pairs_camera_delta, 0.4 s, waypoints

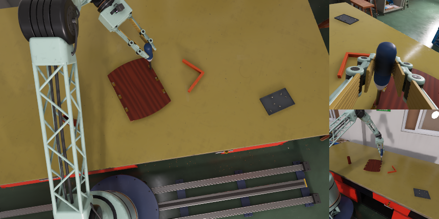R -76 -266 1163, 67 69 28, -66 72 -22, 35. Base. Camera 1235, -1 -30 -95

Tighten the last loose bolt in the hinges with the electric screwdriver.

position x=-2 y=-6 z=+2 grip=-9 | base forward=+0 left=+0 turn_left=+0.0
